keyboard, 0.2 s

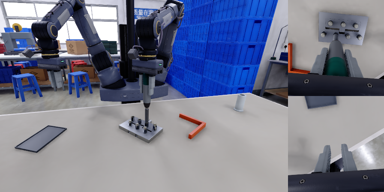R -393 195 642, -1 100 0, -96 -1 29, 20. L 12 189 546, -1 100 -1, -79 0 62, 31. Base. Camera 369, 0 36 93, 100 0 0

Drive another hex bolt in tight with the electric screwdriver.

L> a1 x31
